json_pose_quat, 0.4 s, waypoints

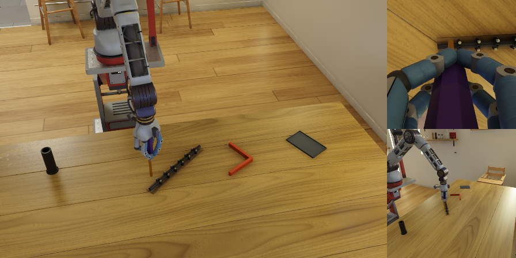R 799 76 175, -1 1 -100, -61 79 1, 0, tips 21 -1 143, 18 10 146, -18 8 144, -18 -8 145. Base. Camera 1806 4 1125, -74 17 -64, 22 98 1
{"arm": {"position": [0.799, 0.076, 0.175], "rotation": [0.001, 0.321, -0.947, -0.006], "gripper": 0.000, "thumb": [0.021, -0.001, 0.143], "index": [0.018, 0.010, 0.146], "middle": [-0.018, 0.008, 0.144], "ring": [-0.018, -0.008, 0.145]}, "base": [0.000, 0.000, 0.000]}

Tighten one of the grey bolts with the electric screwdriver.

{"arm": {"position": [0.804, 0.087, 0.161], "rotation": [-0.001, 0.333, -0.943, -0.010], "thumb": [0.018, 0.017, 0.132], "index": [0.018, -0.027, 0.122], "middle": [-0.018, -0.023, 0.123], "ring": [-0.018, 0.028, 0.121]}}
